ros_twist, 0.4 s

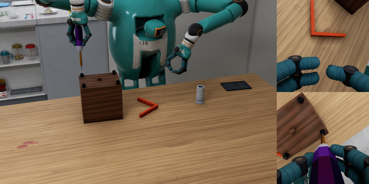R 339 -407 1119, -3 -2 -100, -56 -83 3, 21, tips 0 -19 145, 12 18 146, -12 20 146. L 384 33 935, 1 -50 -86, -86 -45 25, 8, tips 0 13 130, 12 -12 131, -12 -12 131. Base. Camera 1937 -558 1650, -86 23 -45, 26 96 -1

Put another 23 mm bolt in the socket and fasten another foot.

right_twist: {linear: {x: -0.002, y: -0.004, z: -0.006}, angular: {x: -0.05, y: 0.00, z: 0.00}}
right_gripper: {position: 0.006}
right_thumb: {thumb_x: 0.000, thumb_y: 0.000, thumb_z: 0.000}
right_index: {index_x: 0.000, index_y: 0.000, index_z: 0.000}
right_middle: {middle_x: 0.000, middle_y: 0.000, middle_z: 0.000}
left_twist: {linear: {x: -0.042, y: 0.223, z: -0.059}, angular: {x: 0.26, y: -0.14, z: -0.28}}
left_gripper: {position: 0.008}
left_thumb: {thumb_x: 0.000, thumb_y: 0.000, thumb_z: 0.000}
left_index: {index_x: 0.000, index_y: 0.000, index_z: 0.000}
left_middle: {middle_x: 0.000, middle_y: 0.000, middle_z: 0.000}
cmd_vel: {linear: {x: 0.000, y: 0.000}, angular: {z: 0.000}}
